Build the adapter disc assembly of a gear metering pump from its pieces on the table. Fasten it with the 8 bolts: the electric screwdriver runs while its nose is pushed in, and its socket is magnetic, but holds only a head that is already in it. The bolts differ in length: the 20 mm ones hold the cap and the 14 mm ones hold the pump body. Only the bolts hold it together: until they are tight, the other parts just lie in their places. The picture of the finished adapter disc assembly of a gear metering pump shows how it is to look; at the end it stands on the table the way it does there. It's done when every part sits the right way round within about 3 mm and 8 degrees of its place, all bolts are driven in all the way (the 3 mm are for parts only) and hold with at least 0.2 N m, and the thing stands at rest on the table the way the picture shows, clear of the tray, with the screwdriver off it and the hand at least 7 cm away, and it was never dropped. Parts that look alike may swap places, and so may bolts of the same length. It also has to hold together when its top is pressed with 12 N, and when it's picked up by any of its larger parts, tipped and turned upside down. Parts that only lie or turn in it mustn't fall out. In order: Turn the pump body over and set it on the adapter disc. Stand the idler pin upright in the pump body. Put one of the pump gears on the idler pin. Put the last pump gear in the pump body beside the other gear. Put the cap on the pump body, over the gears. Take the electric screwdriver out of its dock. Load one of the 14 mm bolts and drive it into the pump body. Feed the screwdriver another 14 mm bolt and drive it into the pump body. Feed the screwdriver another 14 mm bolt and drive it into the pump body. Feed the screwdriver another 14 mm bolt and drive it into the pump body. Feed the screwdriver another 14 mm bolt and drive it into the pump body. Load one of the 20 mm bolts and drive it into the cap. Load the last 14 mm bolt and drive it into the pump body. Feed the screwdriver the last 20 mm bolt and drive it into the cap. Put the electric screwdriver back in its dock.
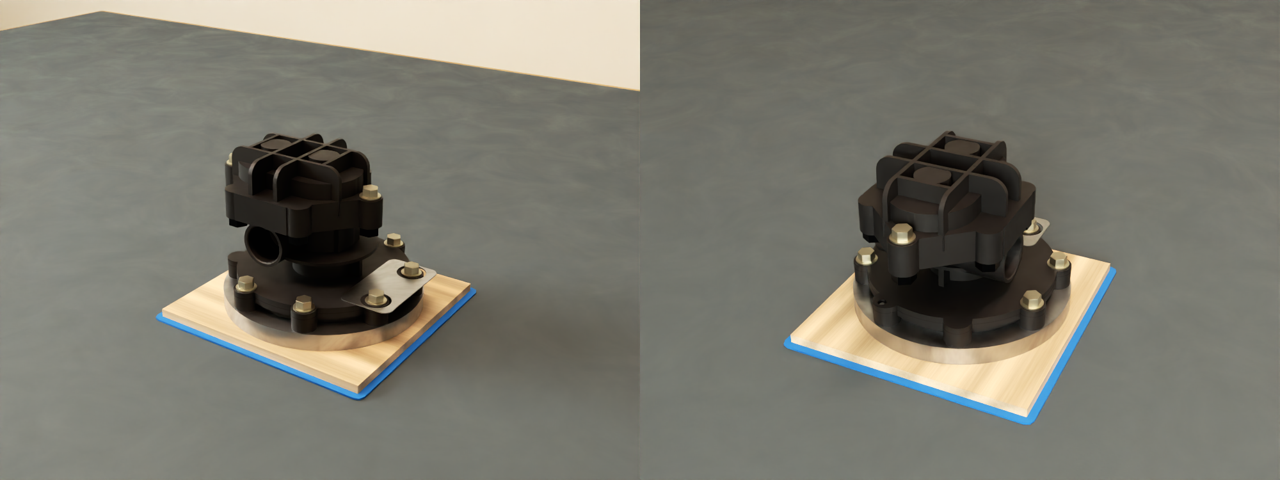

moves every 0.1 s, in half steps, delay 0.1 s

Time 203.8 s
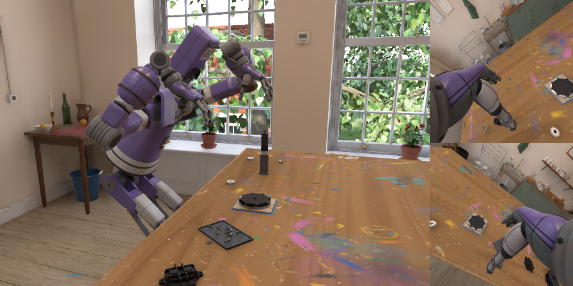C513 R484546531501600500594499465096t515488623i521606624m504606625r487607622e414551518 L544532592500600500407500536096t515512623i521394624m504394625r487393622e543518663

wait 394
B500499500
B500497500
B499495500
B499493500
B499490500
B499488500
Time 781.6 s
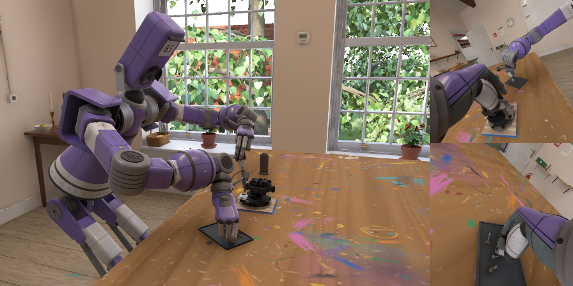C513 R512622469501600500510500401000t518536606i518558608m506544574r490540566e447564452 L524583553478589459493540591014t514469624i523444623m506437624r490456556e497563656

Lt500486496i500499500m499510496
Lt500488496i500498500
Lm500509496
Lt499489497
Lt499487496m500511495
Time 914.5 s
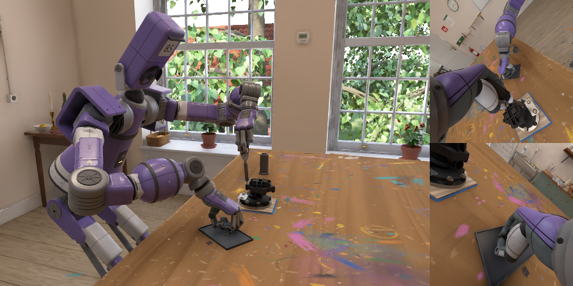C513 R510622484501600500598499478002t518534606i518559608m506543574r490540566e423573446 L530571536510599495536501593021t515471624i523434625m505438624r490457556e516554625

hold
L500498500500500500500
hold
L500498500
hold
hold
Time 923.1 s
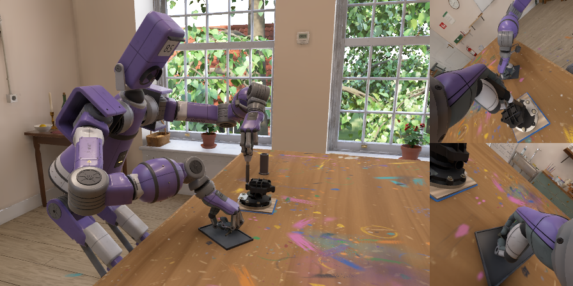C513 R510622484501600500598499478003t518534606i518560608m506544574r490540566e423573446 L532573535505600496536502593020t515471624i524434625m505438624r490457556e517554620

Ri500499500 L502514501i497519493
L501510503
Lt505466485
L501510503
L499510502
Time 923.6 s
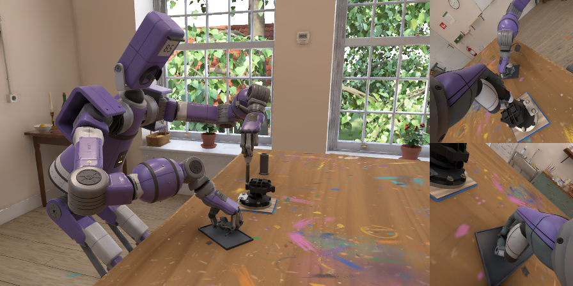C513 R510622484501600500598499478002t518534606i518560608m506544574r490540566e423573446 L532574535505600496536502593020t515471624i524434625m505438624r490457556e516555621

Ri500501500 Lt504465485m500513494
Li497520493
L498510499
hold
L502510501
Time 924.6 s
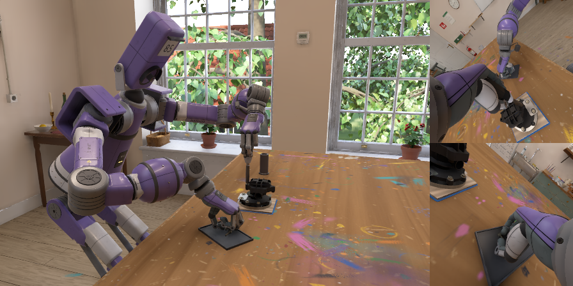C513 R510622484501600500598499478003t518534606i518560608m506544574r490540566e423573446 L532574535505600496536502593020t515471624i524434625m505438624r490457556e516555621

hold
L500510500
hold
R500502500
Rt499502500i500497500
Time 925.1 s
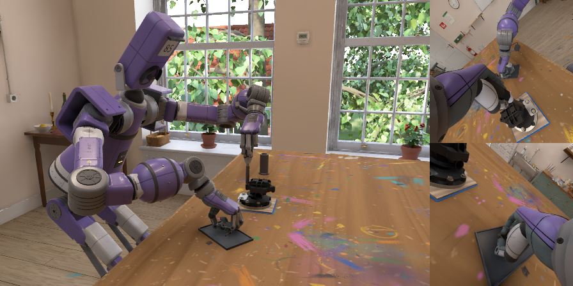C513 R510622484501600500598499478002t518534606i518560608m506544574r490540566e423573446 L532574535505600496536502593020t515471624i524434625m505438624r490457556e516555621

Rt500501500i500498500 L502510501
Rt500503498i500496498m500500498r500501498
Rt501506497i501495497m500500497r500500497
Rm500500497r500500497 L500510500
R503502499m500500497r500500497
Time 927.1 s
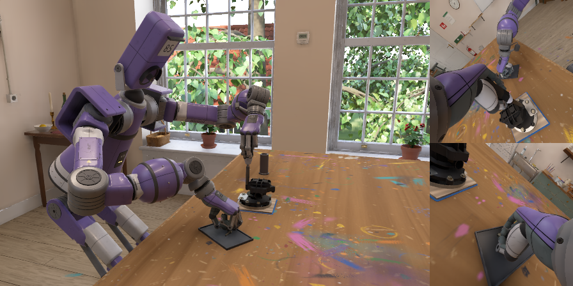C513 R510623484501600500598499478000t518540605i519554607m506545563r490543556e423574446 L532575535505600496536502593020t511470624i524434625m505436624r490457556e516555621

Re481588544 Lt506466485i497519493
Lt507466485
Rt500505498i501495497
hold
hold
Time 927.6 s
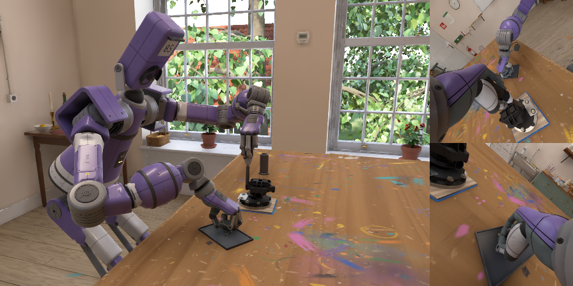C513 R510622484501600501598499478000t518540605i519554607m506545563r490543556e420584451 L532575535505600496537502593020t512471624i524434625m505437624r490457556e516556621

Lt507466485
hold
hold
Lt507466485
Li496520493
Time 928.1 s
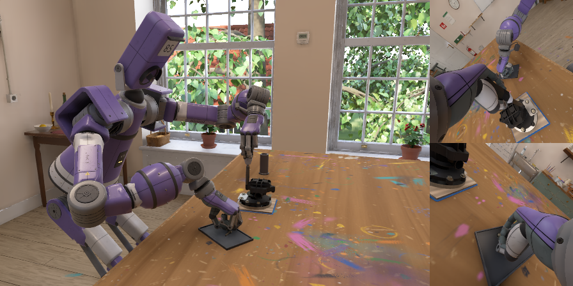C513 R510622484501600500598499478000t518540605i519554607m506545563r490543556e420584451 L532575535505600496537502593020t513471624i524434625m505437624r490457556e516556621

Lt508466485
Li497520493
Lt507465484
hold
hold
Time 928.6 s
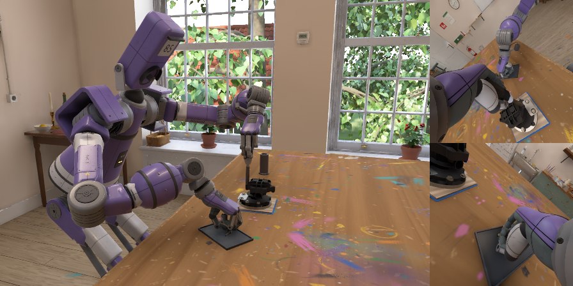C513 R510622484501600500598499478000t518540605i519554607m506545563r490543556e420584451 L532575535505600496536502593020t515471624i524434625m505437624r490457556e516555621

Lm500513494
Lt505466485
L502504501
L502498501
L500496500
L499498502
L500498500m501513495
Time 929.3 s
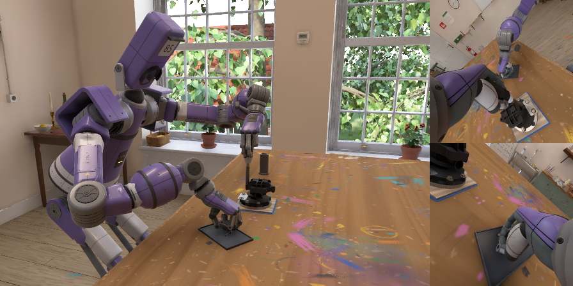C513 R510622484501600500598499478000t518540605i519554607m506545563r490543556e420584451 L532574535505600496537502593021t515471624i524433625m505437624r490457556e516555620

Rt501504499 L500498500
hold
Lt505467486m500513495
Rt501502500i500497498m500500501r500500501 Lt505468486i496520493m499512495
Rm500500502r500499502
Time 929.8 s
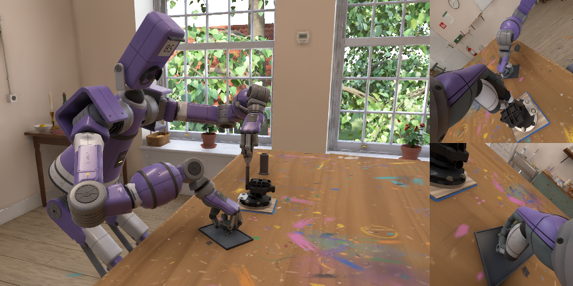C513 R510622484501600500598499478000t518540605i519554607m506545563r490543556e420584451 L532574535505600496536502593021t515471624i525433625m506437624r490457556e516555621

Rm500499503r500499503
Rt501503499i501496498 Li497520493
Rt501504499m500500501r500500501
Ri501495497m500501499r500500499
Rt501505498
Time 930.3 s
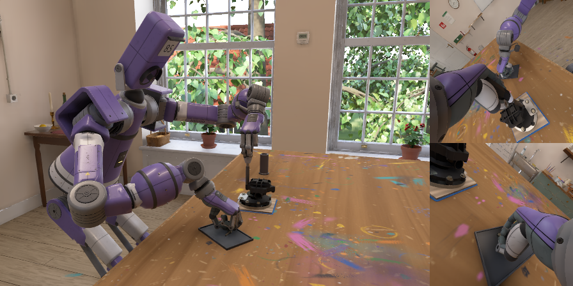C513 R510623484501600500598499478000t518539605i519554607m506544566r490542558e420584451 L532574535505600496537502593021t516471624i524433625m505438624r490457556e516555621

Rm500501498r500501498
hold
R500502500
Rm500500499r500500499
hold
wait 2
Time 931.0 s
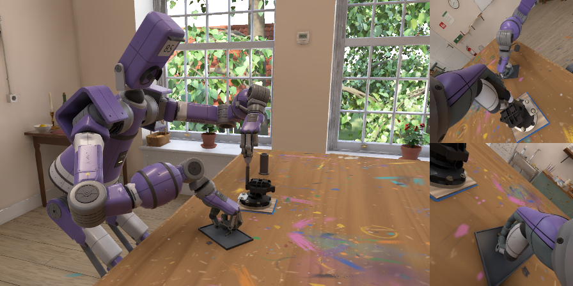C513 R510623484501600500598499478000t518540605i519554607m506545563r490543556e420584451 L532574535505600496537502593021t516471624i524433625m505438624r490457556e516555621

Lt502483495i498510497m501506498
Rt500505498 L500496500t499500500i500501500m500501500
L500494500t500501500i500499500m500499500
L498494499501500498500t500501500i500498500m499498500
L496494499t500501500i500498500m500497500
Lt500502500i500498500m500497500
L498502499t500509500i500492500m500491501r500501504
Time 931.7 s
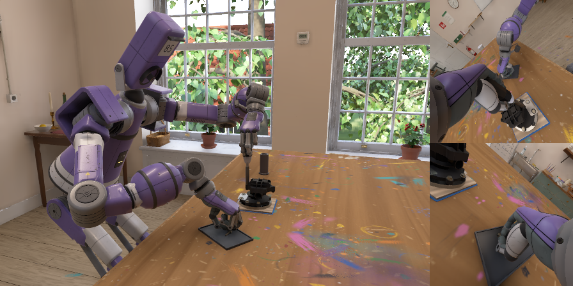C513 R510623484501600500598499478000t518540605i519554607m506545563r490543556e420584451 L532573535506600497536501593027t515474624i524430625m505435624r490457556e516554620

L497506501t500510500i500491500m501489501r500501505
L499508502i499494500r500501505
L502506501r500501505
Lt500501500r500501505
Lm500499500r500501504
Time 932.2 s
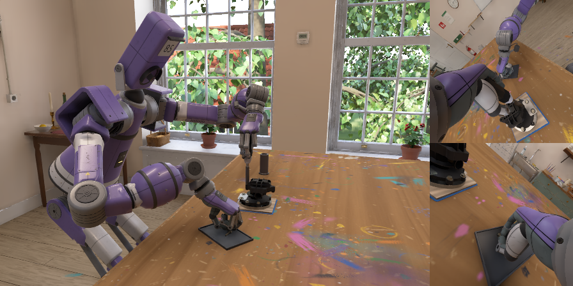C513 R510623484501600500598499478000t518540605i519554607m506545563r490543556e420584451 L531574535506600497537501593046t515484624i523422625m506424625r490459562e516555621

Lt500495500i500503500m500503500r500501503
Ri501494497 Lt500490500i500509500m500509500
Lt500488500i500512500m500512500
Lt500489500i500512500m500512500
Lt500496499i500503499m500502499
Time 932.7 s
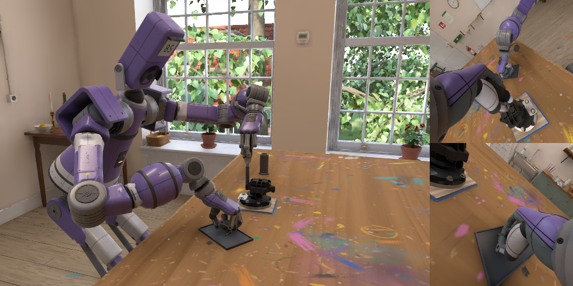C513 R510622484501600500598499478000t518540605i519554607m506545563r490543556e420584451 L531574535506600497537501593027t515474625i523432626m506433625r490460566e516555621

Lt502482494i499509497m500507496r500499498
Lt504465485i498516494m499514493r500500497
Lt506458479i497522492m499519491
Li497523491r500500497
Lt506458478i497525491m500519491r500500497
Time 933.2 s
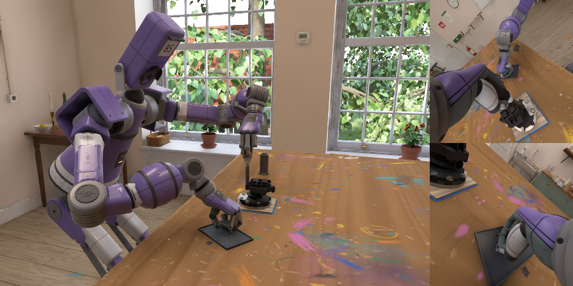C513 R510622484501600500598499478000t518540605i519554607m506545563r490543556e420584451 L531574535506600497537501593021t515470624i524433625m505436624r490460563e516555621

hold
Lt506459479r500500497
Lt507461481i495522492m498519492
Lt507464483i495519493m498517493r500499497
Lt508467486i495518494m499515494r500499497
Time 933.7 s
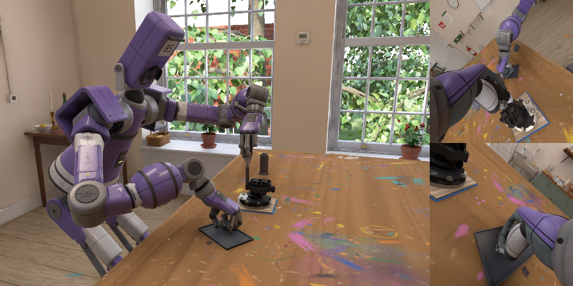C513 R510622484501600500598499478000t518540605i519554607m506545563r490543556e420584451 L531574535506600497537501593020t513470624i525434625m505437624r490460559e516555621

L501500498t507470488i497517495m501512495
Lt507471489i497516495r500499498
Lt505472489m500511495r500498499
Lt505474490i497516495
Lm500510496
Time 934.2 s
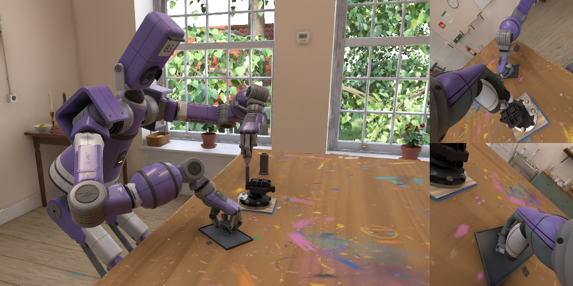C513 R510622484501600500598499478000t518540605i519554607m506545563r490543556e420584451 L532574535506600497537501593021t515471624i524433626m506437625r490457556e516555621

Lt505472489m500511495
Lt505470488i497518494m499512495
hold
Lt504469488
L500500500t504469487
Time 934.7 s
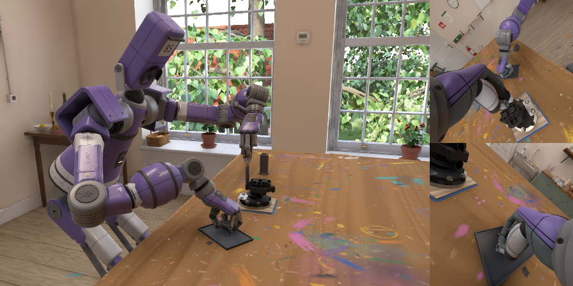C513 R510622484501600500598499478000t518540605i519554607m506545563r490543556e420584451 L531574535506600497537501593021t516471624i523433626m505437625r490457556e516555621

hold
hold
Li498519493
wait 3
Lt504468487
L500498500
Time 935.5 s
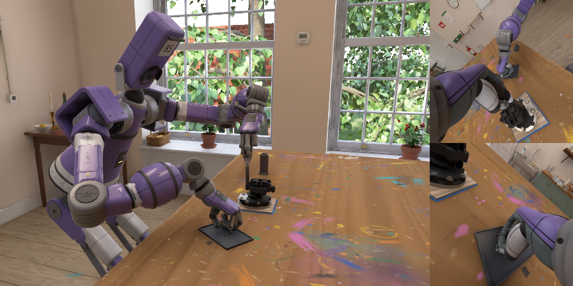C513 R510622484501600500598499478000t518540605i519554607m506545563r490543556e420584451 L531574535506600497537501593021t515471624i524433625m505437625r490457556e516555621

L500494500
L500490500
L501486498
L501486498
L500492500
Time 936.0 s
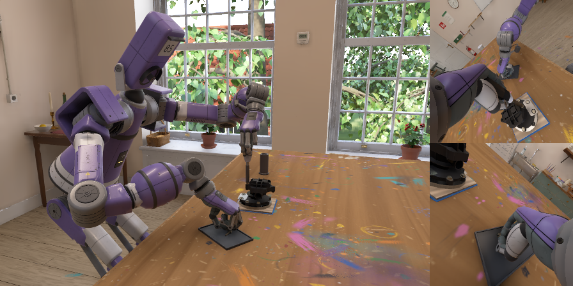C513 R510622484501600500598499478000t518540605i519554607m506545563r490543556e420584451 L532572535506600497536501593021t515471624i524433625m505437625r490457556e517554620

hold
hold
L498498499
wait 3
R500498500 L500496500
R502482501502500501500 L502482501500498500500
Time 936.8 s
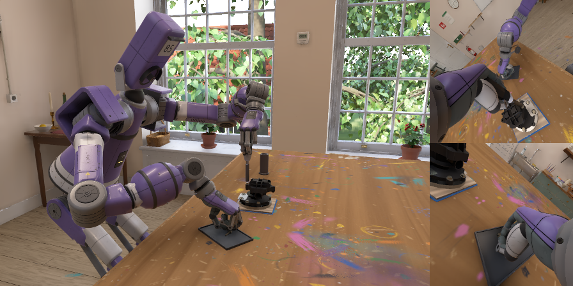C513 R510622484501600500598499478000t518540605i519554607m506545563r490543556e420584451 L531572535506600497537501593021t515471624i524433625m505437625r490457556e517554620

R503458503503500499500 L503472503499494502500
R506432508508502494500 L506472506494484506500
R508414513513504492500 L510480508491474510500m501512495
R510406516516506490500 L513484511490468511500
R509404518516506490500 L515486511489468513500
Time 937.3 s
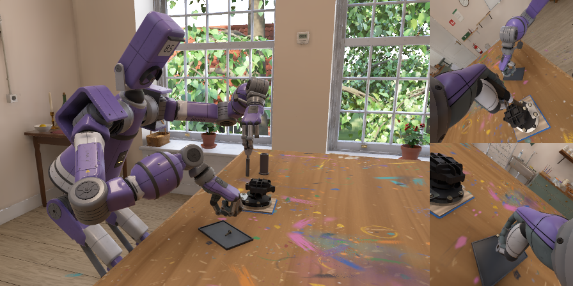C513 R511609485504600506597497477000t518540605i519554607m506545563r490543556e423581450 L533567536502600494526506596021t515471624i524433625m505437625r490457556e516552622

R506406519516506489500 L513486511489468513500t504469487i497519493
R506410519519506487500e519478494 L514486509489468513500m499512495e490500530
R511430525523506487500 L514484509489468515500
R515458530528508484500 L513484511491470516500m499511495
R521480532531510483500 L514486509492470516500
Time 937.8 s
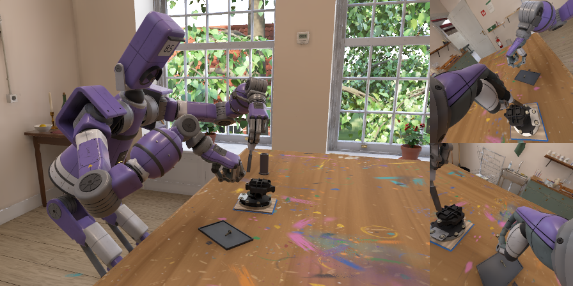C513 R514585492516596523595491470000t518540605i519554607m506545563r490543556e428577449 L536563538493598483494517598021t515471624i524433625m506437625r490457556e514553630

R521496532531510483500 L512486508492470516500m500512495
R519504532531508483500 L512488508492470516500
R518504533533508483500 L513488511494470517500t504468487
R518504533533508483500 L513486511494470519500
R517504533533508483500 L511486510494470519500
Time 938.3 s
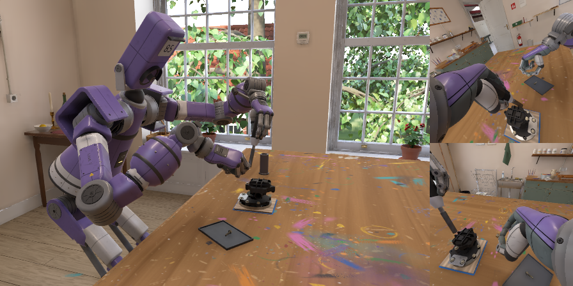C513 R520582502534581548590487459000t518540605i519554607m506545563r490543556e427586454 L540559540483595473463520591021t515471624i524433625m506437625r490457556e512553635

R517504533533508483500 L513488511496470520500
R518504533533506483500 L513486511496472520500t505469487
R520506536534506486500 L513484511498470520500e496486511
R520506534534506486500 L513486511498472520500
R522508535534506486500 L513486511497472522500
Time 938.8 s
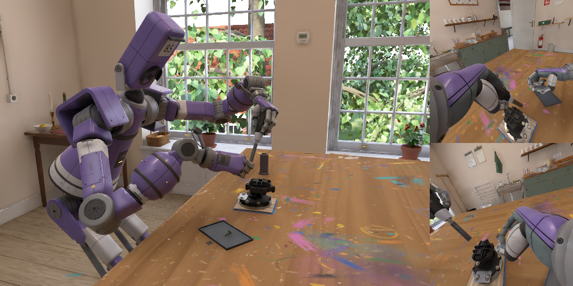C513 R526582511547557567585489449000t518540605i519554607m506545563r490543556e424598463 L543556543474589463436514576021t515471624i524434625m506437625r490457556e511552639

R522508537534506486500 L513486511498472525500
R520504536534504486500 L513486511499474523500
R518502533532504485500 L514488509499474523500
R519504532534504486500 L514488509499474523500
R517502531529502488500e499524548 L510492508499478521500
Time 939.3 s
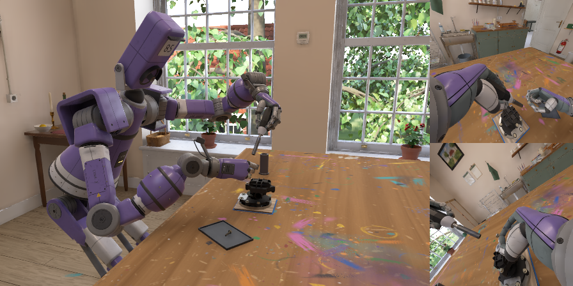C513 R532583521556527578582495443000t518540605i519554607m506545563r490543556e422609479 L546552545466582453418498557021t515471624i524434625m506437625r490457556e511549640

R511492523521502492500 L503504499500486513500
R506484513512502496500 L494514492
R503488505 L494512492501500503500
hold
L500498500500500500500
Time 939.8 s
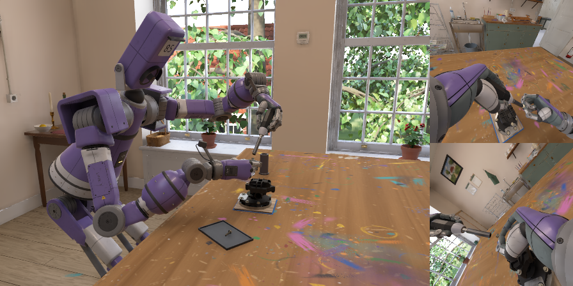C513 R535580526559510580581499441000t518540605i519554607m506545563r490543556e423613487 L547553545463578450413489547021t515471624i524434625m506437625r490457556e511549639

Lt506469487
hold
Lm500511495
hold
hold
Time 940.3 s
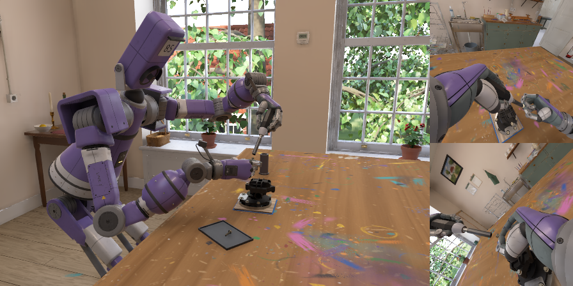C513 R535580526559510580581499441000t518540605i519554607m506545563r490543556e423613487 L547553545463578450413489547021t516471624i524433625m506437625r490457556e511549639

Lt504469487i497520493
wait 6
Lt504468487
hold
hold
hold
Lt505469487
hold
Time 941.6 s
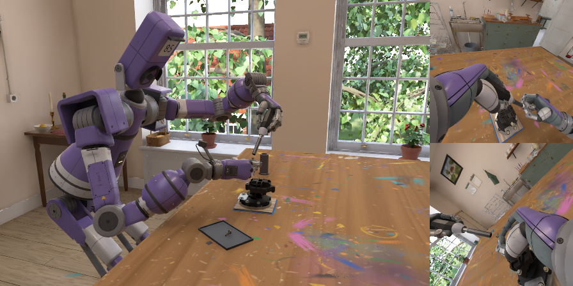C513 R535580526559510580581499441000t518540605i519554607m506545563r490543556e423613487 L547553545463578450413489547021t515471624i523433625m506437625r490457556e511549639

hold
hold
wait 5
L501502498
L498510493501498498500
L497514491
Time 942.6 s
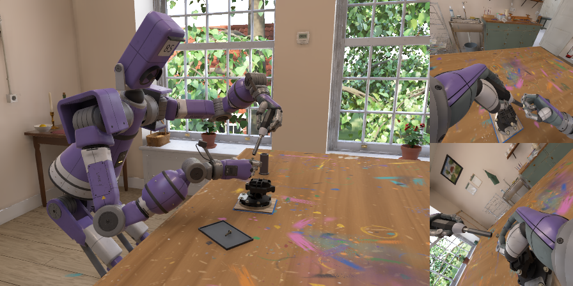C513 R535580526559510580581499441000t518540605i519554607m506545563r490543556e423613487 L547554544463578450413489547021t515471624i523433625m506437625r490457556e511549639

L496512492
L496508494
L497504495
L497502495t504468487
Rt501504498 L497500497
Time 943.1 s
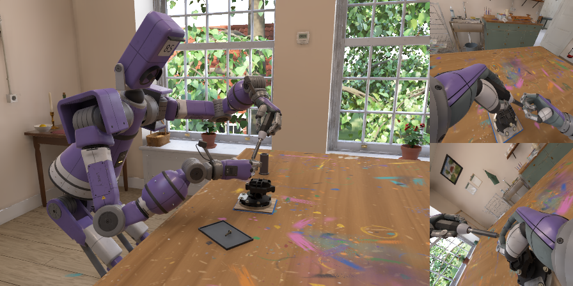C513 R535580526559510580581499441000t518540605i519554607m506545563r490543556e423613487 L546556542464578449412490547021t515471624i523433625m506437625r490457556e511551639

L495498496501500498500
L494494492503500497500
L492490487509500492500e508480488
L485484480517500487500
L482482477523502482500
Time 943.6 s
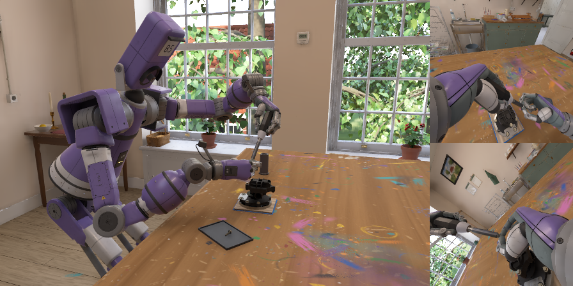C513 R535580526559510580581499441000t518540605i519554607m506545563r490543556e423613487 L545555541467582453412491546021t514471624i523433625m506437625r490457556e512549637

L483482475522508478500t506469487
L486486479516516478500m499512495
L492492487505526478500t506468487
L497496495495532482500
L500500500492534485500
